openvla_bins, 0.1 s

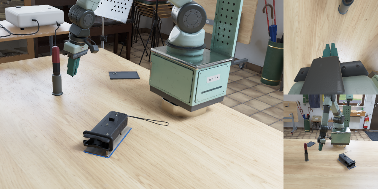R -272 -89 1374, -25 86 44, 42 -31 85, 6. Camera 1405, 6 -91 -40

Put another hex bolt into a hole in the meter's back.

131 136 111 123 144 129 0
